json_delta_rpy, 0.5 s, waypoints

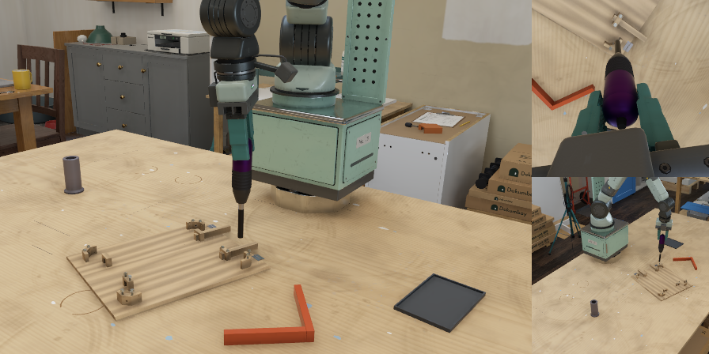R 385 81 231, -9 5 -99, -90 -43 6, 34. Camera 1094 614 485, -78 -53 -33, -57 82 2

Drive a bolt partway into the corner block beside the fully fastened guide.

{"arm": {"position": {"x": -10.4, "y": 1.2, "z": -3.4}, "rotation": {"roll": 2.4, "pitch": -2.6, "yaw": -0.1}, "grip": 0.00}}
